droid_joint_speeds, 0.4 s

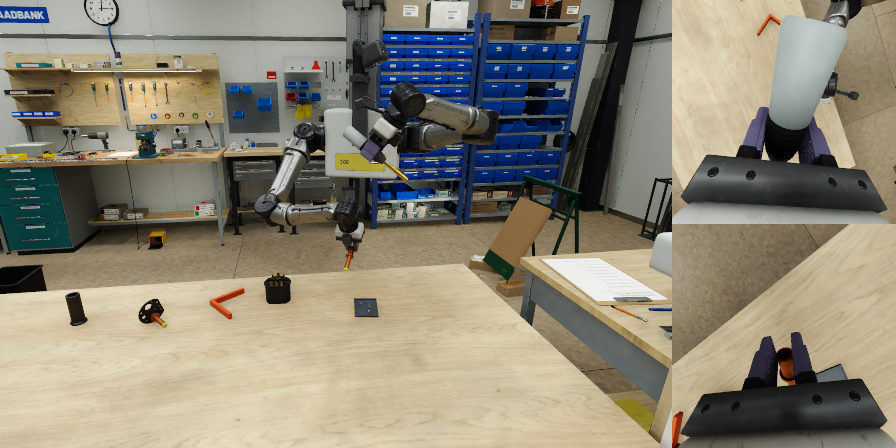R joints 48 16 -72 102 79 -102 88, 341 8 159, -47 6 -88, 12 99 0, 20. L joints 102 33 -84 81 -55 81 -49, 574 93 533, -10 -57 -82, -98 18 0, 37. Torso joints 417. Base. Camera 1669 213 689, -93 -19 -32, -19 98 -1

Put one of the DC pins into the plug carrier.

[-0.14, 0.33, 0.34, 0.12, 0.36, 0.10, 0.34, 1.00, 0.00, 0.00, 0.00, 0.00, 0.00, 0.00, 0.00, 1.00, 0.000, 0.000, 0.000, 0.000]
